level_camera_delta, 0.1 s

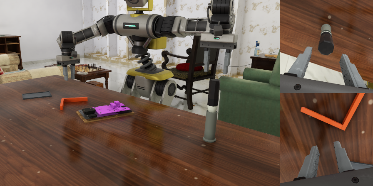R -364 312 1344, 0 100 0, -65 0 -76, 30. L 263 169 887, 0 100 0, -84 0 54, 55. Base. Camera 1194, 0 28 96, 100 -2 0

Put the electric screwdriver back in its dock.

done
